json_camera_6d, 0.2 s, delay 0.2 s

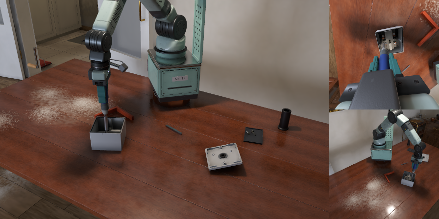R -234 -46 1287, -1 87 49, 4 -49 87, 30. Camera 820, 1 -87 -49
{"arm": {"position": [-0.234, -0.046, 1.287], "rotation": [-0.999, -0.031, 0.034, 0.045, -0.489, 0.871], "gripper": 0.030}}

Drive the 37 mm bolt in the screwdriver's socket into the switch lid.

{"arm": {"position": [-0.233, -0.043, 1.291], "rotation": [-0.999, -0.031, 0.034, 0.045, -0.489, 0.871], "gripper": 0.000}}
